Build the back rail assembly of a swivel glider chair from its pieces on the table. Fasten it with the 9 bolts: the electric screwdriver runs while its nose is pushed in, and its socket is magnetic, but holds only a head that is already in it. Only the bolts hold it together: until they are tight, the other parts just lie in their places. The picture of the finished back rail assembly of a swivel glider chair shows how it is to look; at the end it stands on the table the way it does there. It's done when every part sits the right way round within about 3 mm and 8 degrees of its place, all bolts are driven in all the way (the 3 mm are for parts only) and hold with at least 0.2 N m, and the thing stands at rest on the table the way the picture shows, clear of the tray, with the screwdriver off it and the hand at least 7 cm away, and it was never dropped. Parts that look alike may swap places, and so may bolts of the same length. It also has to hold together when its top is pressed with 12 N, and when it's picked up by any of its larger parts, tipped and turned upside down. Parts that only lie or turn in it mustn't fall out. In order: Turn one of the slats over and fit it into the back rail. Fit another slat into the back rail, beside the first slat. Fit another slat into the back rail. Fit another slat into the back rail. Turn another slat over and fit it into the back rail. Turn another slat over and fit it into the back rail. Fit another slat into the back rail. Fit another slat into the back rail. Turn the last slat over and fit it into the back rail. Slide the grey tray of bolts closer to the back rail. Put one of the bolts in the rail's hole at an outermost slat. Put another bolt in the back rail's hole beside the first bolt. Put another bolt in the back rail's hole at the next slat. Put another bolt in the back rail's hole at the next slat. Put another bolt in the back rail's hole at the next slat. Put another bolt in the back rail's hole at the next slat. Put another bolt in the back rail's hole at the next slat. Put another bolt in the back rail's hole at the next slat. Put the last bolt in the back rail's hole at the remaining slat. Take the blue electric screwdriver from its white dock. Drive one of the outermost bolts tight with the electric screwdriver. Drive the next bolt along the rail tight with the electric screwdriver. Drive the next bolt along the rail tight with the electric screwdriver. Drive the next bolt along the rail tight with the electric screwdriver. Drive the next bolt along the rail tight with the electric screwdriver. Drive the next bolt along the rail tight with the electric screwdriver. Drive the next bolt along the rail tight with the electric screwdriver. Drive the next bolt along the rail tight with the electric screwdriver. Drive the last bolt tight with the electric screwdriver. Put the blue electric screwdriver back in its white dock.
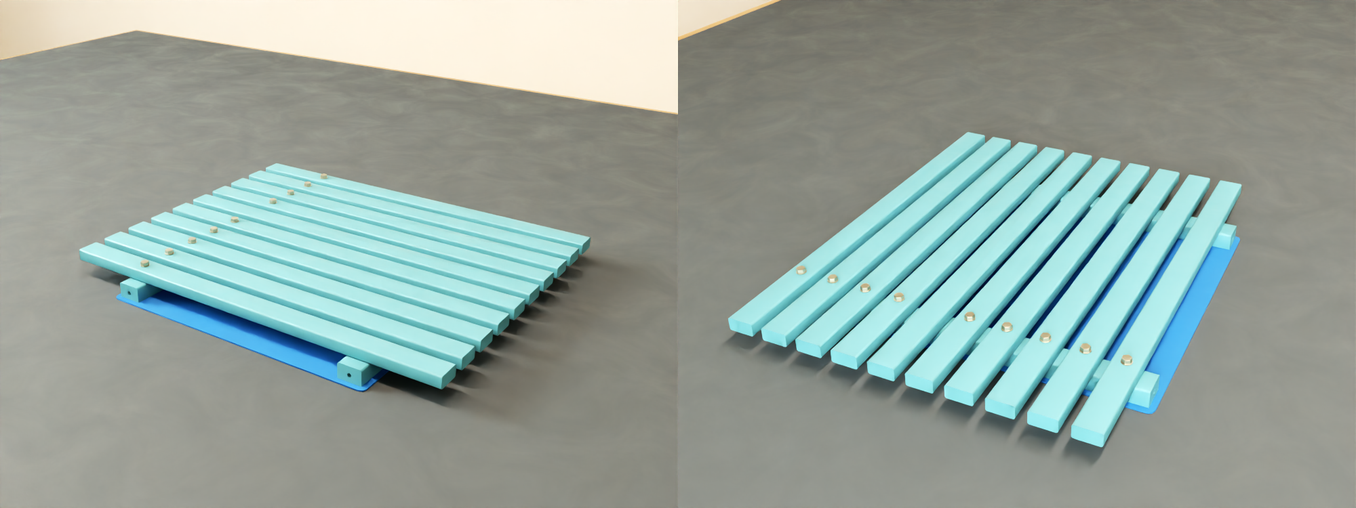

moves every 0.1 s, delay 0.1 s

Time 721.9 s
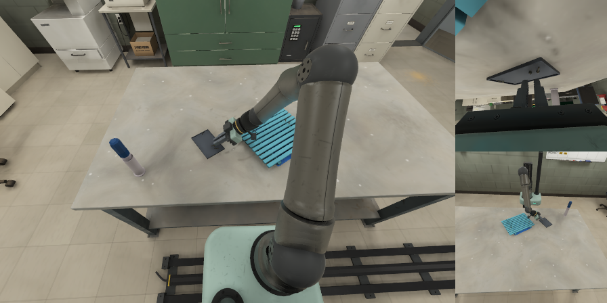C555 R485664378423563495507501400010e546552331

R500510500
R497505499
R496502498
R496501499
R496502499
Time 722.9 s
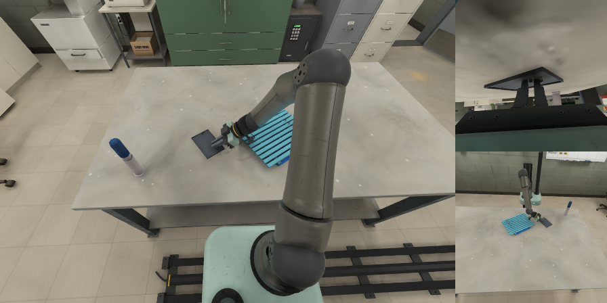C555 R482668378423563496505501400010e546555334

R500500500500500500490
hold
hold
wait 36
R501495501
R503487502
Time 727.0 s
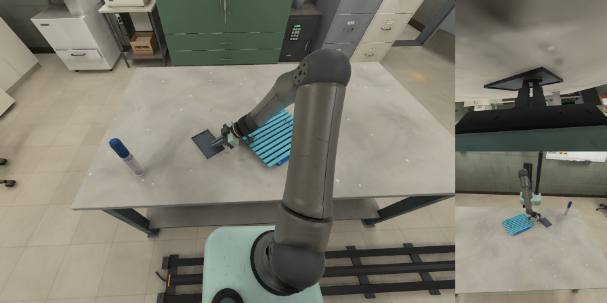C555 R482668378423563496505501400006e546555334

R510478505501500497500
R519472508501499494500
R527475512501498489500
R535485517501497484500
R537494519501496482500
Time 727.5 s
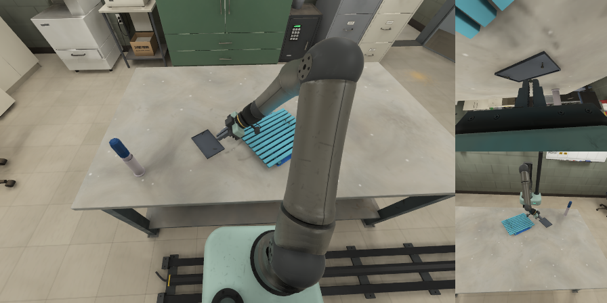C555 R490657381429570496507502400006e543546326

R538499519502497482500
R537500518502497481500
R537500518502497481500
R537500518503497481500
R538501516503496482500
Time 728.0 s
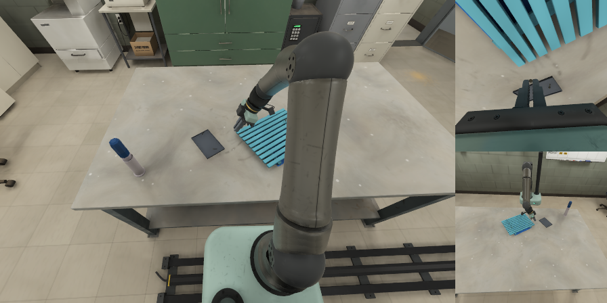C555 R511655391457590495513501401006e536544324

R537501516503496482500
R537501518504497481500
R537499519504497481500
R536499518504496482500
R536500518504496482500
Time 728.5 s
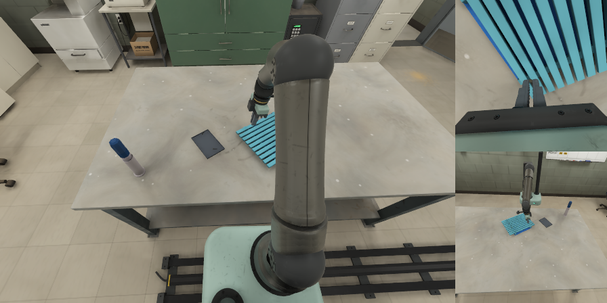C555 R531655401490600500520502402006e530546326

R536500518505497481500
R537500518505497481500
R537500518505496482500
R537500517505496482500
R537501517505497482500
